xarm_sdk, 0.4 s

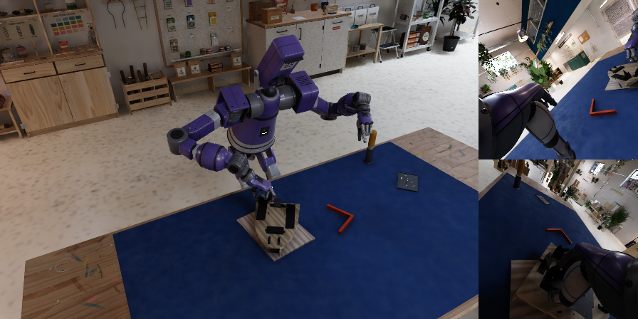R 420 -214 123, 1 0 -100, 55 84 1, 35, tips 15 23 124, 24 73 125, 6 73 125, -10 44 55. L 399 341 263, 37 -21 -90, -78 45 -43, 64, tips 15 7 125, 15 -101 125, 6 -44 74, -10 -40 66. Base. Camera 1470 -758 1104, -77 33 -54, 42 91 -5
right.set_servo_cartesian([420.4, -213.5, 122.6, 179.6, 0.6, 146.9])
right.set_gripper_position(306)
right.move_thumb(15.1, 23.1, 124.0)
right.move_index(23.6, 72.8, 125.1)
right.move_middle(6.1, 72.6, 124.9)
right.move_ring(-10.0, 43.6, 55.5)
left.set_servo_cartesian([398.7, 341.0, 262.7, -154.7, 0.1, -119.7])
left.set_gripper_position(564)
left.move_thumb(14.7, 6.5, 124.6)
left.move_index(15.3, -100.7, 125.4)
left.move_middle(6.2, -43.7, 73.9)
left.move_ring(-10.4, -40.1, 65.8)
base.move(0.0, 0.0, 0.0)

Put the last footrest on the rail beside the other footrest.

right.set_servo_cartesian([420.4, -212.4, 92.9, 179.8, 1.0, 147.6])
right.set_gripper_position(177)
right.move_thumb(16.1, 35.9, 121.1)
right.move_index(23.4, 66.5, 124.0)
right.move_middle(6.4, 66.6, 123.7)
left.set_servo_cartesian([398.6, 341.0, 262.7, -154.7, 0.1, -119.7])
left.set_gripper_position(562)
left.move_thumb(14.8, 6.0, 124.2)
left.move_index(15.3, -100.6, 125.4)
left.move_middle(6.3, -43.8, 73.8)
left.move_ring(-10.4, -40.0, 65.8)
